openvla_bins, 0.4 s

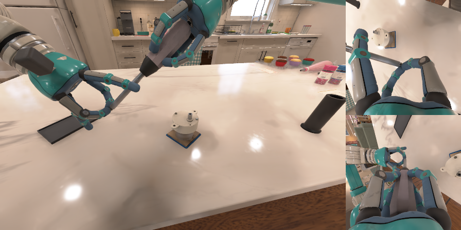R -24 -118 237, -74 66 14, 63 75 -21, 25, tips 0 -17 122, 20 0 122, 0 21 122, -18 0 122. L -132 -8 265, 63 61 49, -5 66 -75, 0, tips 0 5 111, 86 0 116, 0 -4 111, -86 0 116. Base. Head -5 35. Camera 263, 0 -82 -58

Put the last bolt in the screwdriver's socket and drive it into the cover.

128 128 127 128 128 128 20 128 128 128 128 128 128 128 128 128 128 128 128 128 128 128 128 128 128 0 128 128 128 128 128 128 128 128 128 128 128 128 128 128 128 128 128
